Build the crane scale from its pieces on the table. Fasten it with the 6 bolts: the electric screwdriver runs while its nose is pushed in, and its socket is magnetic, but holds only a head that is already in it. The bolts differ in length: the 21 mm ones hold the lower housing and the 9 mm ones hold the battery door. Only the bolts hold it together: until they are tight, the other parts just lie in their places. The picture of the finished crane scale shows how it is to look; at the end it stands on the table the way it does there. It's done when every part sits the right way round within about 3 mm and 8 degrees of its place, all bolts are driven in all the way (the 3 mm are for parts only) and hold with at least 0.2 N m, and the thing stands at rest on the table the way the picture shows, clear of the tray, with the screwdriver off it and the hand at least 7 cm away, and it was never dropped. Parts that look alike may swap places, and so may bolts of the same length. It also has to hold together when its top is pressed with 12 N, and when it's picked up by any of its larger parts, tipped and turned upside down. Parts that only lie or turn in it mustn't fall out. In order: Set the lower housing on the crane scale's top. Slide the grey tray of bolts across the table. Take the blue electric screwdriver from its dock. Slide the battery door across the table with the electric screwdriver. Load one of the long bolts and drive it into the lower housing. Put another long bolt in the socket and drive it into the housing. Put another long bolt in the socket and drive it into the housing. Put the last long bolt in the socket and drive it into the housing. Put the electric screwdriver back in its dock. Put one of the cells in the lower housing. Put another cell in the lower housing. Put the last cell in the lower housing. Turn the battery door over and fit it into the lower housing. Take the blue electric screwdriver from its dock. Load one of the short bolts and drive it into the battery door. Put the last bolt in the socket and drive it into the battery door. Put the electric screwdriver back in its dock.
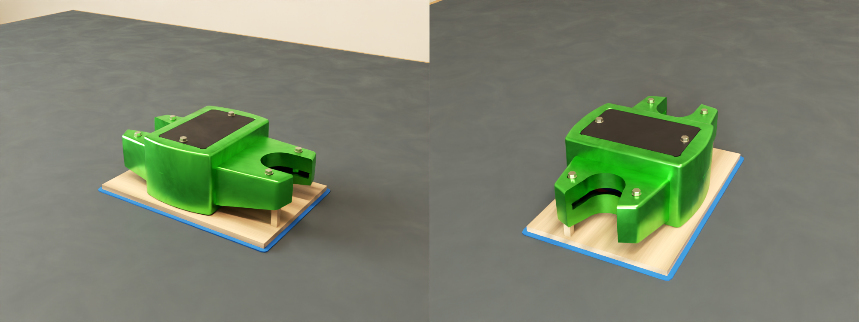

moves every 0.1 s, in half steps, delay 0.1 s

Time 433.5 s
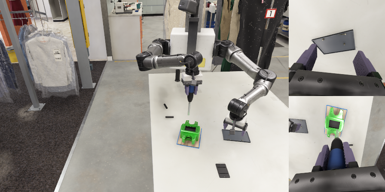C531 R557645498499600494400499494031e499618554 L621700487517597517427501568088e673645534

L494516498492560512493
L494516498494560512500
L492516498494562514493
L492518498496562516500
L492520498498560514493e514504506
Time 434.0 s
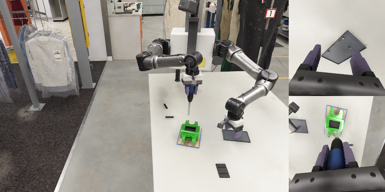C531 R557645498499600494400499494031e499618554 L619704487511599502474501597069e677647536

L492526498500554512500
L494534498500546512493
L496538498500530508500
L500538500500512504493
L500524500
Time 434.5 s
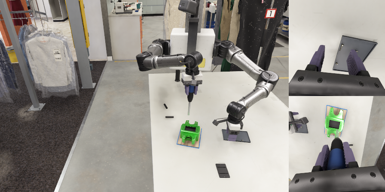C531 R557645498499600494400499494031e499618554 L617712486500600499518501598055e679650538

L500510500500500500493
hold
L500500498500500500493
hold
L500500500500500500493
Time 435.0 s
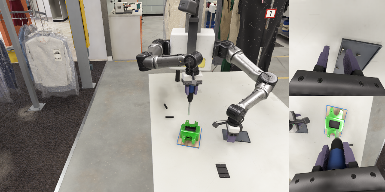C531 R557645498499600494400499494031e499618554 L617715486500600499519501598033e679652538

hold
L500500500500500500493
hold
L500500500500500500493
hold
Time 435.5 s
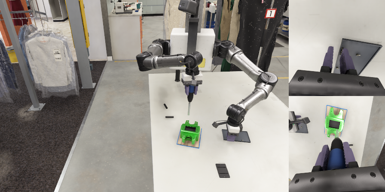C531 R557645498499600494400499494031e499618554 L617715486500600499520501598019e679652538

L500500498500500500496
hold
L498500500500500500497
hold
hold
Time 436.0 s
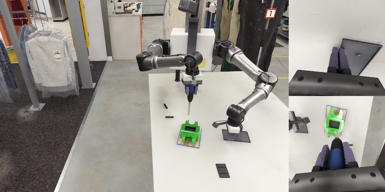C531 R557645498499600494400499494031e499618554 L617715486500600499519501598000e679652538

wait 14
L500502500
L500506500
L498510500
L498510500
L498510500
